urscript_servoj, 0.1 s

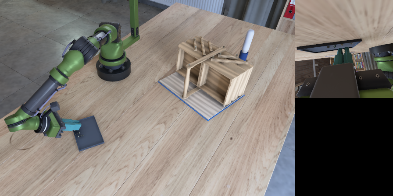R joints 60 68 -41 69 -7 143 -53, 132 -374 791, 27 74 -61, -94 35 0, 6. Camera 708 -728 1533, -41 59 -69, 82 57 1
servoj([1.0513, 1.1933, -0.7239, 1.2096, -0.1289, 2.4956, -0.9230])
rq_move(238)

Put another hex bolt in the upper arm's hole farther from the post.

servoj([1.0472, 1.1997, -0.7275, 1.2113, -0.1166, 2.4879, -0.9199])
rq_move(233)
